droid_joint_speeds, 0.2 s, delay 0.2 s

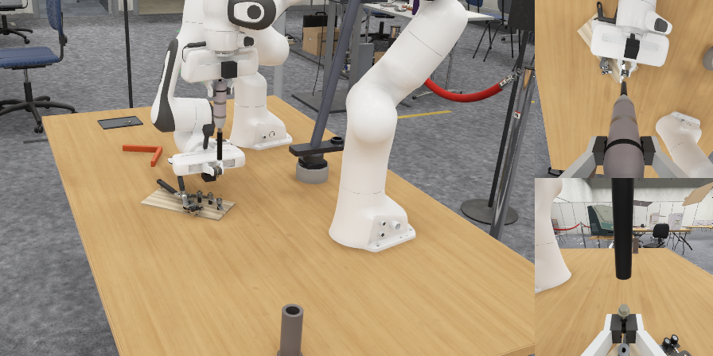R joints 42 30 0 141 131 83 7, 347 96 871, -1 100 -2, 100 1 -1, 4. L joints 28 -32 10 149 7 62 -46, 346 119 1099, 0 -2 -100, -98 -18 0, 32. Camera 855 1510 1522, -39 -83 -41, -91 41 4

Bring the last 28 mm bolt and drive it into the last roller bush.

[0.00, 0.00, 0.00, 0.00, 0.00, 0.00, 0.00, 1.00, 0.00, 0.00, 0.00, 0.00, 0.00, 0.00, 0.00, 1.00]
